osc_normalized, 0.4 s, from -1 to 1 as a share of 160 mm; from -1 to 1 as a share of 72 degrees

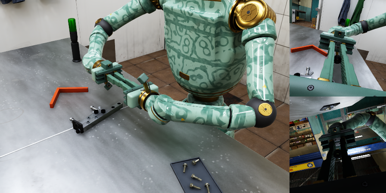R 466 -12 131, -1 100 0, -100 -1 0, 16. L 466 12 135, -1 -100 0, -100 1 0, 16. Base. Camera 951 760 613, -52 -68 -51, -79 61 0

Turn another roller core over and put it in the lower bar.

[0.004, -0.020, -0.001, 0.006, -0.004, -0.001, 0.44, 0.000, 0.000, 0.000, 0.000, 0.000, 0.000, 0.81, 0.000, 0.000, 0.000]
